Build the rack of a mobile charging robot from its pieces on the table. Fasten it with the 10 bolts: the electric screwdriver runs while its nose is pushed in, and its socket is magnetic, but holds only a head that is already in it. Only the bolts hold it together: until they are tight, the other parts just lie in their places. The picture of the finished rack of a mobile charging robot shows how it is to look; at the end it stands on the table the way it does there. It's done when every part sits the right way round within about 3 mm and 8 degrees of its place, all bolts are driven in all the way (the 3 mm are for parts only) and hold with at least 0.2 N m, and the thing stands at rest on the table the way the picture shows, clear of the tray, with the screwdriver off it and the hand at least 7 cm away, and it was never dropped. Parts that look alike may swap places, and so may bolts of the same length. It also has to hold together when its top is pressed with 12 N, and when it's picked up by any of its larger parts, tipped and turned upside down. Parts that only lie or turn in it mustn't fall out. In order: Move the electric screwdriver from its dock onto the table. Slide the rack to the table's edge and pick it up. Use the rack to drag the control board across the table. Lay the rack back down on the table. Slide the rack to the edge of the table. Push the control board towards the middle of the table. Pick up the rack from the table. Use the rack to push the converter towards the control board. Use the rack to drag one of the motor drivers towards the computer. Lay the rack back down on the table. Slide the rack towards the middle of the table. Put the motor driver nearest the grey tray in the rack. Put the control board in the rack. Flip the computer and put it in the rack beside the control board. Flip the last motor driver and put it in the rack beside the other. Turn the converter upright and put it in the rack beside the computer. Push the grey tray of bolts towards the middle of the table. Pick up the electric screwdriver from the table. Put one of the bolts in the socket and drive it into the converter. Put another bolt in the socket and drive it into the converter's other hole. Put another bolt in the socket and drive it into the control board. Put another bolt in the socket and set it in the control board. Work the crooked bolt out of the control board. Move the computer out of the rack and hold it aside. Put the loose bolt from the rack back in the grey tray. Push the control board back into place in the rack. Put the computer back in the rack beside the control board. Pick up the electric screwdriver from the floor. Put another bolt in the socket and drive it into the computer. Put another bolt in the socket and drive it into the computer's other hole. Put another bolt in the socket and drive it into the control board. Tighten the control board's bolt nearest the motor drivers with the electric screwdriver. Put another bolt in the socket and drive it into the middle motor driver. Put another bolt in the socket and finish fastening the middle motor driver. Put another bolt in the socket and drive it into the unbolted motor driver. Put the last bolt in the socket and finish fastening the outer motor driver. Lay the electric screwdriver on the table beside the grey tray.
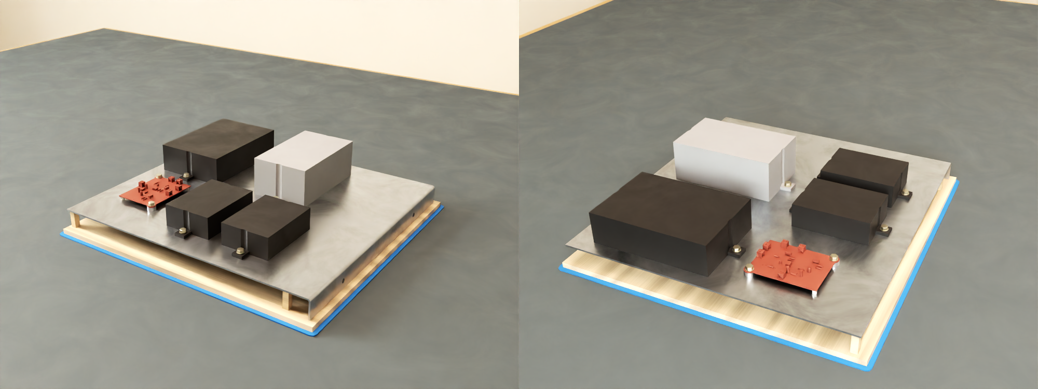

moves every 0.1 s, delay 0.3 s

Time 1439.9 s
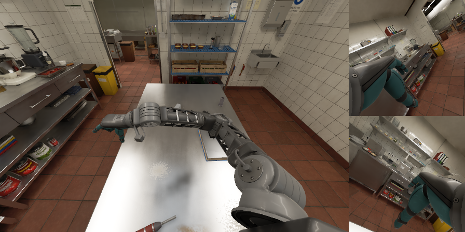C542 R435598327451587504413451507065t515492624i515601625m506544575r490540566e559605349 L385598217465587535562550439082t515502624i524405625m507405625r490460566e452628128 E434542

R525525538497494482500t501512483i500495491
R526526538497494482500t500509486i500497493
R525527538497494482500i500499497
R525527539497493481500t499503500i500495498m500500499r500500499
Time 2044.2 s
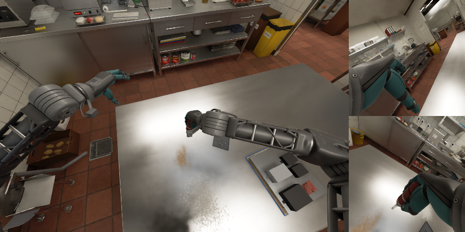C559 R519630314496600494475505597025t513526624i526567625m506566625r490543556e613576262 L442590338519588543467547418096t515512623i521394624m504394625r487393622e364590238 E503559

hold
hold
hold
hold
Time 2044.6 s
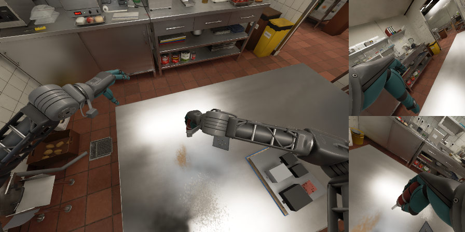C559 R519630314496600494475505597025t513526624i526567625m506566625r490543556e613576262 L442590338519588543467547418096t515512623i521394624m504394625r487393622e364590238 E503559

Rt509543480
hold
Rt509543479
Rm500481491
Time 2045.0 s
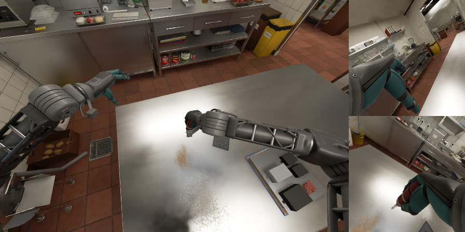C559 R519630314496600494475505597025t513526624i526567625m506566625r490543556e613576262 L442590338519588543467547418096t515512623i521394624m504394625r487393622e364590238 E503559

hold
Rt507543479
Rm499482491
hold
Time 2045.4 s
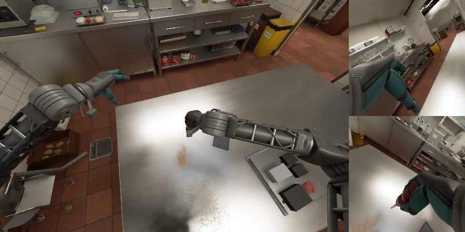C559 R519630314496600494475505597026t516526624i526567625m506565625r490543556e613576262 L442590338519588543467547418096t515512623i521394624m504394625r487393622e364590238 E503559

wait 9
Rt507543479
hold
hold
hold
hold
hold
hold
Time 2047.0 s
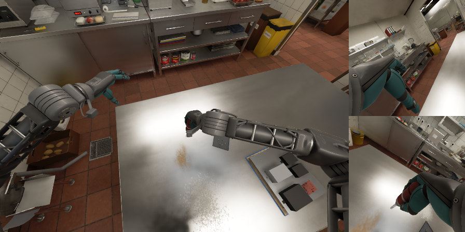C559 R519630314496600494475505597026t516526624i526567626m507565625r490543556e613576262 L442590338519588543467547418096t515512623i521394624m504394625r487393622e364590238 E503559

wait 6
Rt508543479
hold
Rt507543479
Rm499483492
hold
hold
hold
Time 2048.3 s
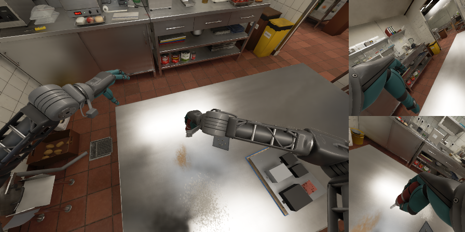C559 R519630314496600494475505597026t518525624i526568626m507565625r490543556e613576262 L442590338519588543467547418096t515512623i521394624m504394625r487393622e364590238 E503559

Ri493472488
hold
Ri496473489
Rt501544479i503476492
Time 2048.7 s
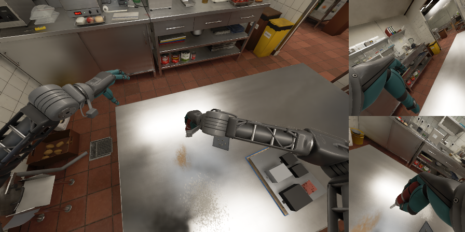C559 R519630314496600494475505597026t518525624i527567626m508565625r490543556e613576262 L442590338519588543467547418096t515512623i521394624m504394625r487393622e364590238 E503559

Rt499543479
Rt498543479i502475491
Rt497543479i500474490
hold
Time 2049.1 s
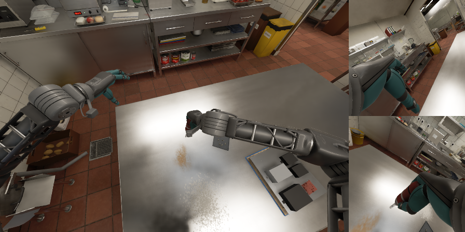C559 R519630314496600494475505597026t523525624i518568625m507564625r490543556e613576262 L442590338519588543467547418096t515512623i521394624m504394625r487393622e364590238 E503559

Rm498484492
hold
Rm497482492
Rt508542480m497481491
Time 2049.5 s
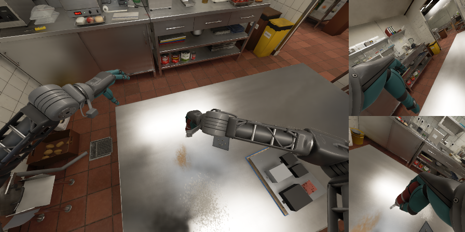C559 R519630314496600494475505597027t516525624i521568626m508566625r490543556e613576262 L442590338519588543467547418096t515512623i521394624m504394625r487393622e364590238 E503559

hold
hold
Rm499481491
hold
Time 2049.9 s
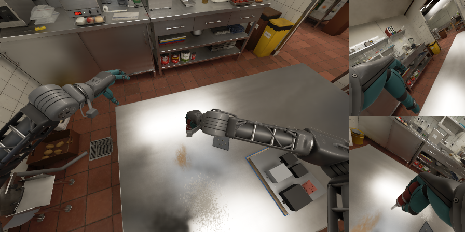C559 R519630314496600494475505597026t512526624i521568626m507566625r490543556e613576262 L442590338519588543467547418096t515512623i521394624m504394625r487393622e364590238 E503559

Rt508542480
hold
Rt508542480
hold
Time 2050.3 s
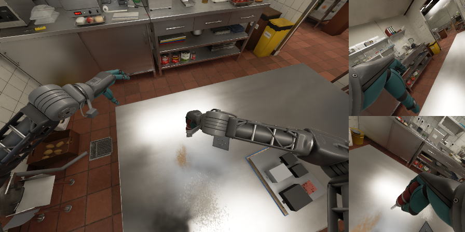C559 R519630314496600494475505597026t513526624i521568626m507566625r490543556e613576262 L442590338519588543467547418096t515512623i521394624m504394625r487393622e364590238 E503559

hold
hold
hold
hold
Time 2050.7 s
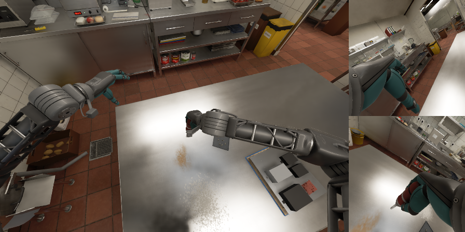C559 R519630314496600494475505597026t513526624i521568626m508566625r490543556e613576262 L442590338519588543467547418096t515512623i521394624m504394625r487393622e364590238 E503559

hold
hold
Rt508542480
hold
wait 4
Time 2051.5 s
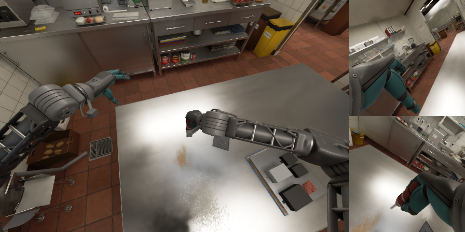C559 R519630314496600494475505597026t515526624i521568626m508565625r490543556e613576262 L442590338519588543467547418096t515512623i521394624m504394625r487393622e364590238 E503559

hold
hold
hold
Rt505543479
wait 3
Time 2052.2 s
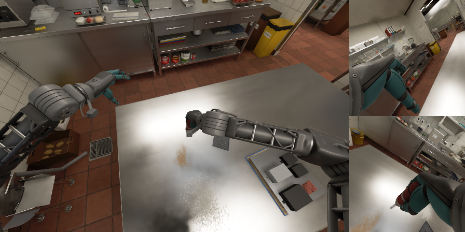C559 R519630314496600494475505597026t515526624i521568626m508565625r490543556e613576262 L442590338519588543467547418096t515512623i521394624m504394625r487393622e364590238 E503559

hold
hold
hold
hold
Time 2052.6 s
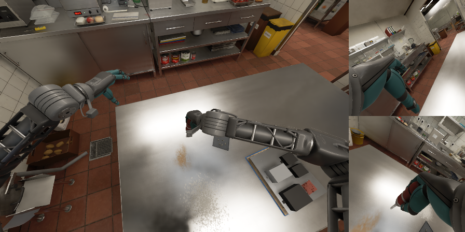C559 R519630314496600494475505597026t514526624i521568626m508565625r490543556e613576262 L442590338519588543467547418096t515512623i521394624m504394625r487393622e364590238 E503559

Rt506542480
hold
hold
hold
hold
hold
hold
Rm498481491
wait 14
Ri500475491
hold
hold
Ri495477491
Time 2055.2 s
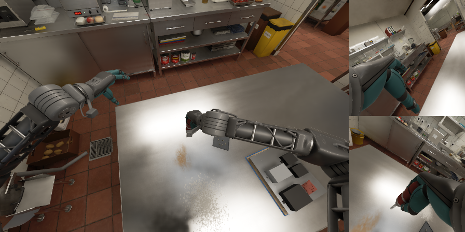C559 R519630314496600494475505597026t514526624i521568626m507565625r490543556e613576262 L442590338519588543467547418096t515512623i521394624m504394625r487393622e364590238 E503559

hold
Rt509542480
Ri495477491
Ri495476491
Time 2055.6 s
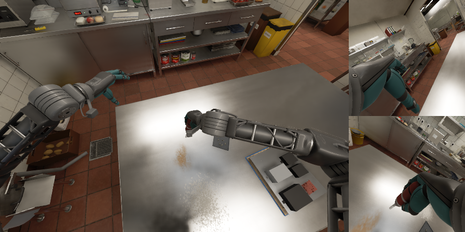C559 R519630314496600494475505597024t512526624i526567626m507564625r490543556e613576262 L442590338519588543467547418096t515512623i521394624m504394625r487393622e364590238 E503559

Rt509542480
hold
Rt509542480
hold
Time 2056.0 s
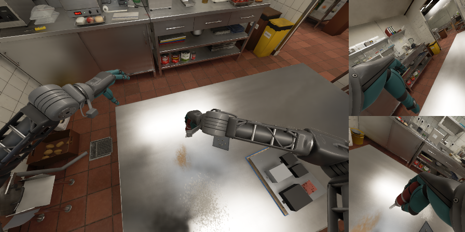C559 R519630314496600494475505597024t513526624i526568626m507564625r490543556e613576262 L442590338519588543467547418096t515512623i521394624m504394625r487393622e364590238 E503559

hold
hold
Rt508542480m499484492
hold
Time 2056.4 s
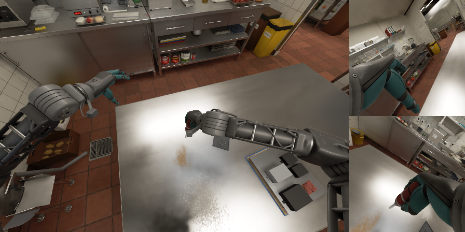C559 R519630314496600494475505597024t514526624i525568626m507563624r490543556e613576262 L442590338519588543467547418096t515512623i521394624m504394625r487393622e364590238 E503559

hold
Ri495475490
Rt507543479
hold
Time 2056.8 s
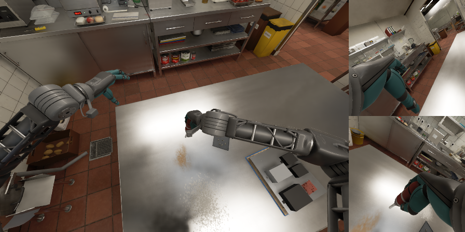C559 R519630314496600494475505597025t516526624i525568626m507563624r490543556e613576262 L442590338519588543467547418096t515512623i521394624m504394625r487393622e364590238 E503559

R500501500i497474490
R500509500e500501499
R500517500t503542480 Le500500500
R500522500e500508499
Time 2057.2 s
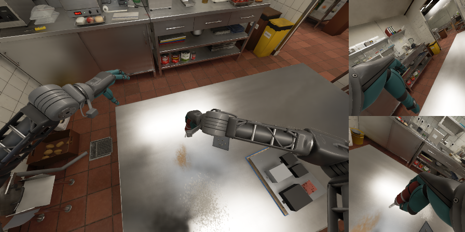C559 R519630314496600494475505597024t518526624i523569626m506562624r490543556e613576262 L442590338519588543467547418096t515512623i521394624m504394625r487393622e364590238 E503559

R501523500
R501518501
R500516501
R499508501
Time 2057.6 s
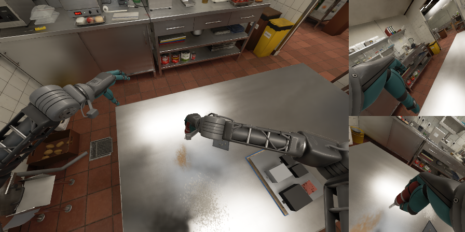C559 R519637314496600494475505597024t517526624i524569626m507563624r490543556e613579261 L442590338519588543466547418096t515512623i521394624m504394625r487393622e364590237 E503559

hold
hold
hold
hold
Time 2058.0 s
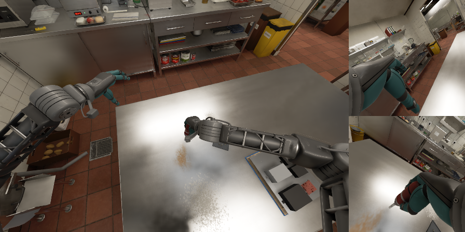C559 R519643314496600494475505597024t517526624i524569626m507563624r490543556e613582261 L442591338519588543467547418096t515512623i521394624m504394625r487393622e364590237 E503559

Rt504542479
Rm499486493
Rt504542480
R500500500m499485493
R500502500
R500503500
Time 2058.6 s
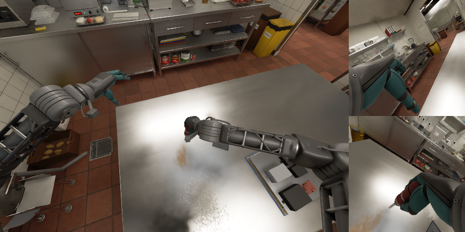C559 R519643314496600494475505597024t516526624i524569626m506563624r490543556e612582261 L442591338519588543467547418096t515512623i521394624m504394625r487393622e364590237 E503559

R500504500
R500504500
R500504500
R500499500
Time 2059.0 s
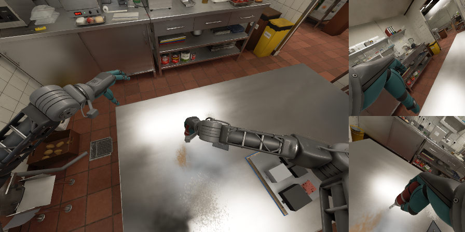C559 R519644314496600494475505597024t515526624i524568626m506563624r490543556e612582261 L442591338519588543467547418096t515512623i521394624m504394625r487393622e364590237 E503559

hold
hold
hold
hold
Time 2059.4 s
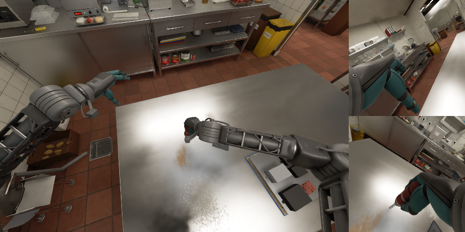C559 R519645314496600494475505597024t515526624i524568625m506563624r490543556e612583261 L442591338519588543467547418096t515512623i521394624m504394625r487393622e364590237 E503559

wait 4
R500500500t503525492i498485496m500491497
Rt500502500i500499500m500499500
Rt500498500i500502500m500502500
Rt500498500i500503500m500503500
hold
hold
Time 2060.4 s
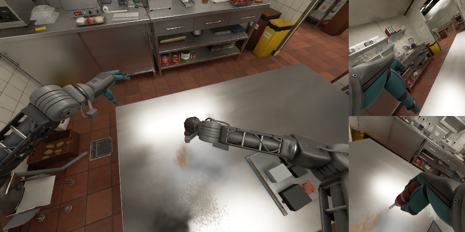C559 R519645314496600494475505597026t514525624i525569626m506563625r490543556e612583261 L442591338519588543467547418096t515512623i521394624m504394625r487393622e364590237 E503559

Ri500497500
Rt501501499
hold
hold
Rt501504500i499496499m500499500r500498510
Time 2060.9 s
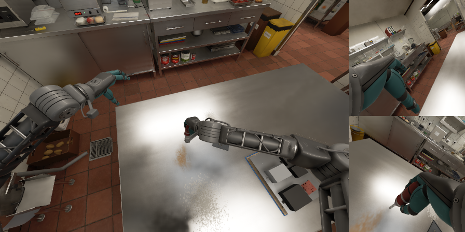C559 R519645314496600494475505597030t514523624i525570626m506566625r490543556e612583261 L442591338519588543467547418096t515512623i521394624m504394625r487393622e364590237 E503559

Rt501512498i498492498m500495498r500498508
Rt502521495i498488497m500491497r500499503
Ri498488497r500500497
Rt502516496m500495498
Rt502512497i499491498m500497499r500501497
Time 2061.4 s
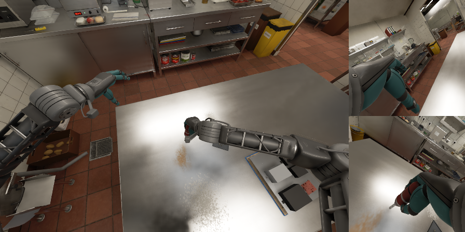C559 R519645314496600494475505597027t514525624i524569626m506564624r490541563e612583261 L442591338519588543467547418096t515512623i521394624m504394625r487393622e364590237 E503559

Rt502509499i499493499m500499500r500501497
Rt501506499i499494499
Rt501504499i499495499m500501500r500501498
Rt501504499r500501500
